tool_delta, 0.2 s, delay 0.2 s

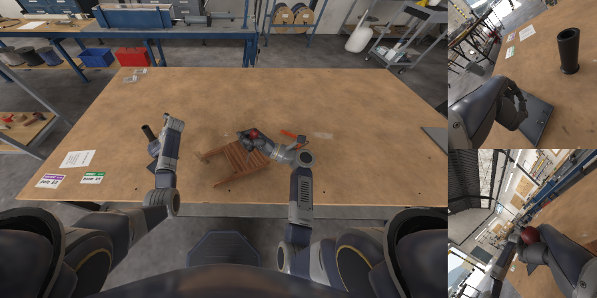R 40 417 322, -97 -3 -23, -23 -6 97, 0, tips 34 65 102, 20 39 67, 6 37 67, -9 32 63, -22 31 60. L -324 650 423, -4 99 9, 94 1 33, 0, tips 18 -41 105, 19 -54 107, 7 -45 63, -10 -43 56, -22 -42 51. Base. Head 0 55. Camera 699, 0 82 57, 100 0 0

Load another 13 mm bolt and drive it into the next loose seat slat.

R500500500500499500500t499503498i502507489m499506491r500509492l500509488 L500503475495504534500t500497498i501504498m500500500r499501500l501501501 B500500500
